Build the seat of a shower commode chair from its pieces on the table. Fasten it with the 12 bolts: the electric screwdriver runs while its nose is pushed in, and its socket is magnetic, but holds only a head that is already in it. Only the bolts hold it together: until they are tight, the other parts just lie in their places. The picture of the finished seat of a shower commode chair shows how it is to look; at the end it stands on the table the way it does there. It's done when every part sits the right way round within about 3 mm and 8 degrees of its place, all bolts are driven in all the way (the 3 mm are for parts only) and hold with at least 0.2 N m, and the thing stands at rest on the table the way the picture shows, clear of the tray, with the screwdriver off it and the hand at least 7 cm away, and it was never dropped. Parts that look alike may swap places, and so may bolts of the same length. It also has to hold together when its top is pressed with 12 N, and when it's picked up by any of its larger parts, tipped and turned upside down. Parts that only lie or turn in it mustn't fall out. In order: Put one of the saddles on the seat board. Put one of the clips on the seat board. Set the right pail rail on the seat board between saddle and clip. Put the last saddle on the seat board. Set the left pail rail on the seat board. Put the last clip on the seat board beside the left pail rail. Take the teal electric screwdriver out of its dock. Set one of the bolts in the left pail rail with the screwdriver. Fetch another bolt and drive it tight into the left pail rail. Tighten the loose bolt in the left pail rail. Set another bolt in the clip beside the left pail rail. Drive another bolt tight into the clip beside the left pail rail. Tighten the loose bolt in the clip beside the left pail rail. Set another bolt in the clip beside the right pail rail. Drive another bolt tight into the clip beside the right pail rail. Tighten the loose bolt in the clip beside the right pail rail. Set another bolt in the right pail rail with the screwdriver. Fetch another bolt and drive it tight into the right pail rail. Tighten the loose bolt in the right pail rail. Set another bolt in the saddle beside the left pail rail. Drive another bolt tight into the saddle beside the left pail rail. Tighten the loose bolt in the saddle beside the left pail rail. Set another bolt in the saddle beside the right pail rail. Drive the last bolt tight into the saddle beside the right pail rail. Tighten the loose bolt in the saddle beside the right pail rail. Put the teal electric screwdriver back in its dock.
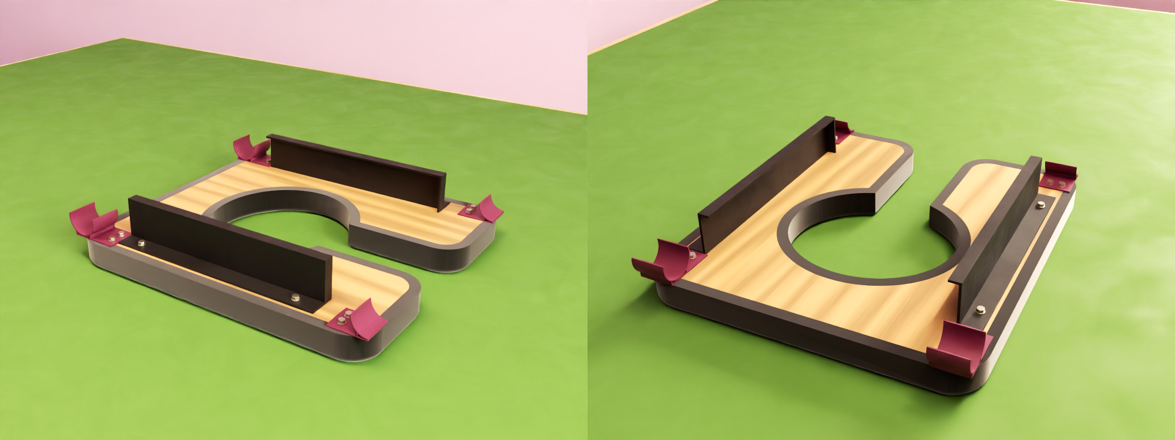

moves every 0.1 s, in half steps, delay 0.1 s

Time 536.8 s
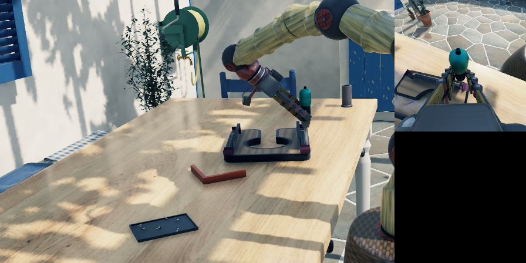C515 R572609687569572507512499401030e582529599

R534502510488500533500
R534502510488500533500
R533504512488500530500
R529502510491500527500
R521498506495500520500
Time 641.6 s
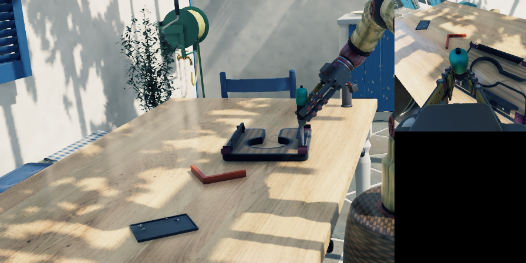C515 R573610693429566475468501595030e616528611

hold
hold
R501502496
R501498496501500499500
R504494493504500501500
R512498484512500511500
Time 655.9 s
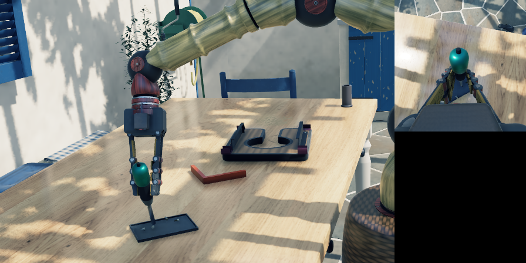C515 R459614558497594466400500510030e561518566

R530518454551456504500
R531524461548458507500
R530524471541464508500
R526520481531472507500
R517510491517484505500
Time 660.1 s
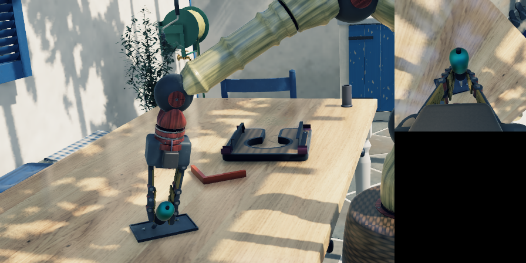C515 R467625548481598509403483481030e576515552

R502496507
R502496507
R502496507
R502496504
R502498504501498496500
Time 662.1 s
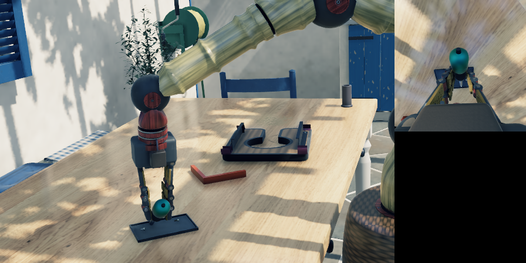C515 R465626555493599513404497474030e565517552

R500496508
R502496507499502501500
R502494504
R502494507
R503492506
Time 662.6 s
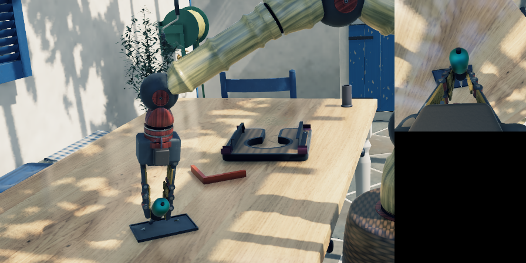C515 R464626556489599511403491477030e570517553

R503490506
hold
R500492506
R500492503
R503490500
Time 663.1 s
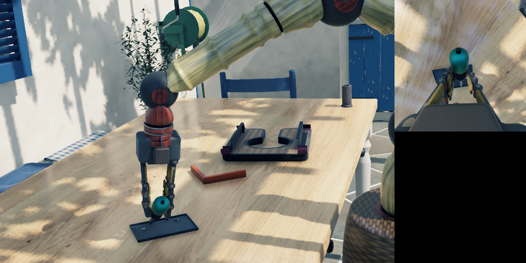C515 R464625556489599510403492477030e570517554

R507484496
R512476492
R518476495
R523482499
R519488504
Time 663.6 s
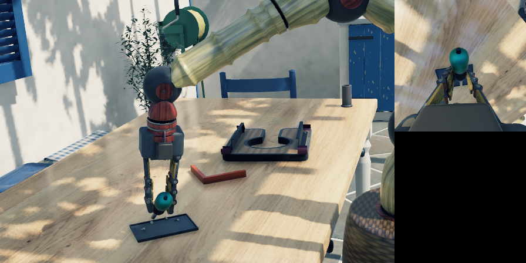C515 R467622555488599511403491477030e572515553

hold
R501494501
hold
hold
hold
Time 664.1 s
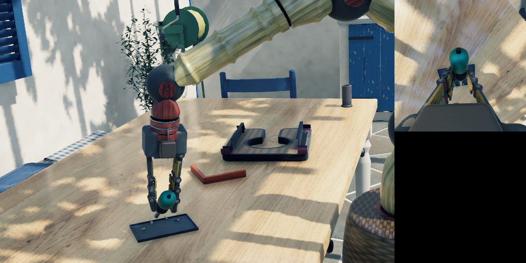C515 R468622555489599511403492477030e574515553

hold
hold
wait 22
R500492503497502497500
R495486506491504495500
R486478512485508489500
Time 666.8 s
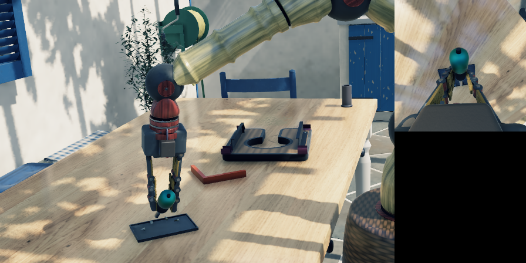C515 R468621555490599510403493478030e574515553

R478472521477512484500
R471466531465514479500
R467462541453516478500
R469460548447516481500
R475464553444512486500
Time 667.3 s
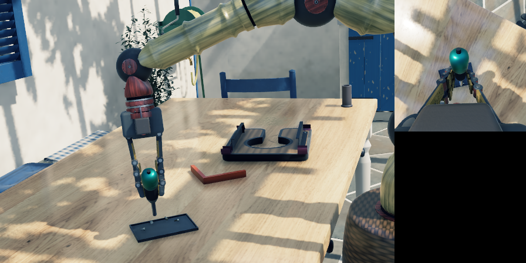C515 R460613564508596475401506491030e555518565

R484470556442510492500
R493476557442508498500
R499484554448506503500
R503494547455504507500
R504502534466502507500
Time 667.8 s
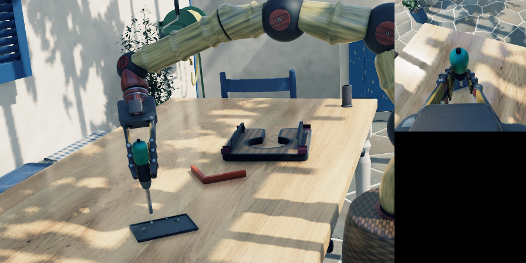C515 R457608577507576435400505494030e547526581

R505508521479502505500
R506508511492500503500
R506506503
R504500501500500500500
R503498500
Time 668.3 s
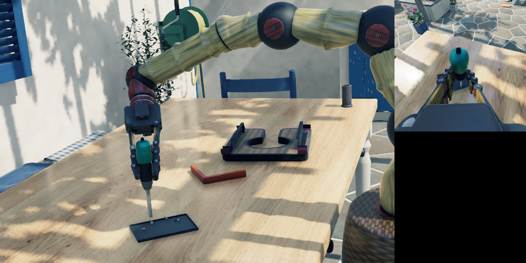C515 R457611581504567426400501495030e545531589

hold
hold
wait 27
R503502500
R504508498
R504510498499500501500
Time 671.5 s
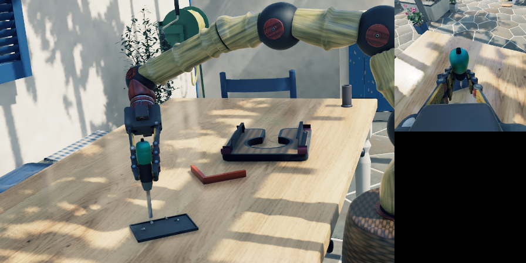C515 R457611581504567426400501495030e545532589

R503508500
R504504501
R504502498
R505502494
R508502488
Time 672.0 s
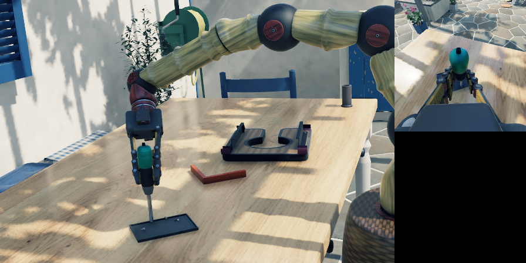C515 R458614580504566425400500495030e545532589

R509502484500504500500
R511502480500510500500
R512502478500518500500
R511502480499524499500
R509502484499524499500e529492486
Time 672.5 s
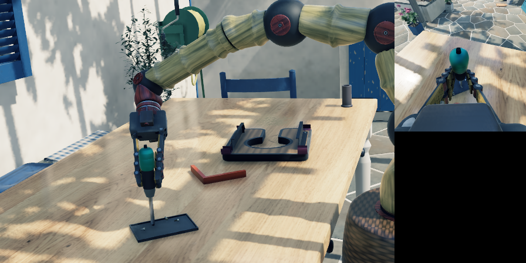C515 R459614577498567426400500502030e549529586

R508500488499518499500
R505492491501508499500
R501482490506500497500
R495484476521490492500
R490486458538482486500
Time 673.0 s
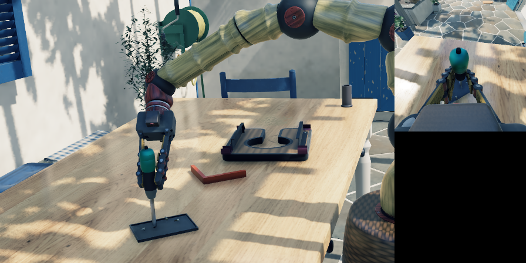C515 R460613573490568427401501514030e555525583

R492492441553476487500
R498502432559472492500
R509508432561470499500
R519516436558470505500
R529522445557470512500
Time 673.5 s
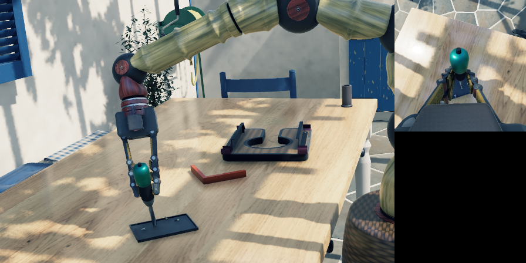C515 R459615559509593465400508495030e553520566

R538526453553468519500
R538524465543470521500
R535518478533476517500
R521510489517486511500
hold
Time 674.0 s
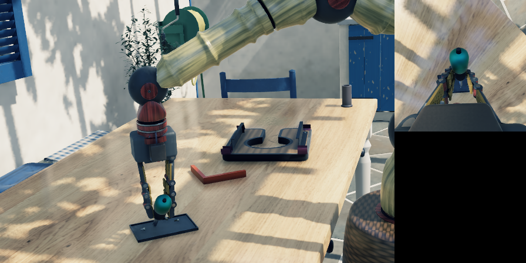C515 R467622547498599510404501471030e567515551

hold
hold
hold
hold
hold
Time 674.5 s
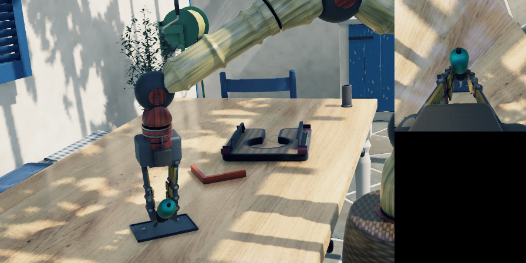C515 R468623547496599512405500469030e568515550

hold
hold
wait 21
R499494501500508506500
R494496503499518510500
R492496503496526516500
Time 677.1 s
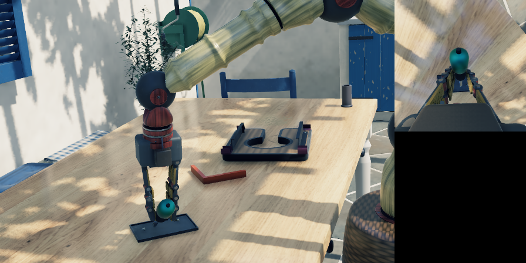C515 R467623547494599513404497473030e568514550

R487496505496530519500
R487496505495532520500
R489498506495532520500
R490496505497530521500
R494498503497526521500
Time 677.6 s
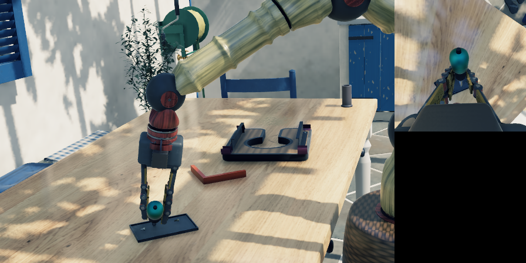C515 R464624548481597513402481501030e572514551

R499498501497524524500
R504502501497522527500
R506500500498518528500
R506500500498514526500
R503498503498510517500
